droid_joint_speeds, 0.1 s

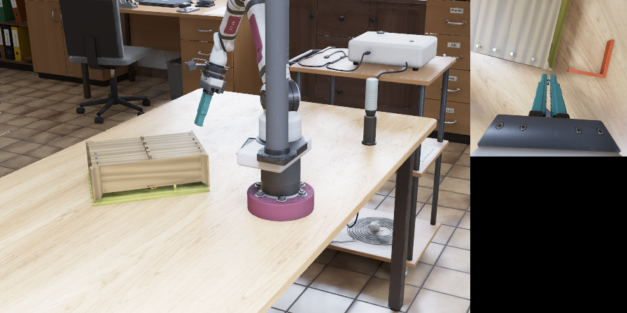R joints 40 30 105 13 57 53, 356 -183 887, 21 28 -94, 80 -61 0, 6. Camera -715 1460 1517, 47 -81 -35, -87 -49 -2

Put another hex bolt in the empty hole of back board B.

[-0.28, -0.08, 0.18, 0.75, -0.03, -0.22, 1.00]
